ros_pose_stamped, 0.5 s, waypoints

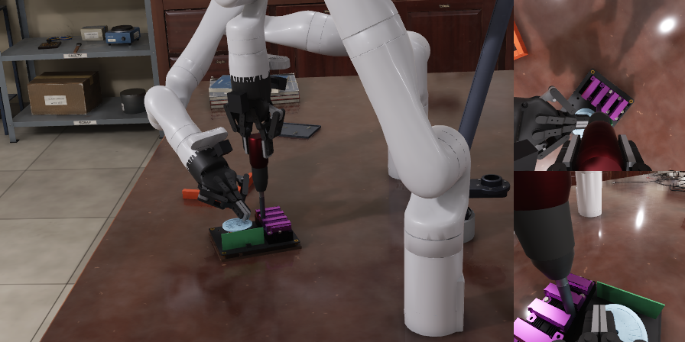R 412 14 830, -59 62 -51, 72 69 0, 0. L 369 14 968, -3 -4 -100, -84 54 0, 37. Camera 175 1571 1524, 12 -92 -36, -99 -10 -7
right_pose: {position: {x: 0.4124, y: 0.0139, z: 0.8296}, orientation: {x: -0.343, y: -0.799, z: -0.193, w: 0.455}}
right_gripper: {position: 0.0000}
left_pose: {position: {x: 0.3687, y: 0.0143, z: 0.9678}, orientation: {x: 0.480, y: -0.877, z: 0.011, w: 0.025}}
left_gripper: {position: 0.0373}

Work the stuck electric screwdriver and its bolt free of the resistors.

right_pose: {position: {x: 0.4138, y: 0.0131, z: 0.8309}, orientation: {x: -0.344, y: -0.798, z: -0.195, w: 0.454}}
left_pose: {position: {x: 0.3688, y: 0.0147, z: 0.9689}, orientation: {x: 0.480, y: -0.877, z: 0.011, w: 0.027}}
left_gripper: {position: 0.0278}
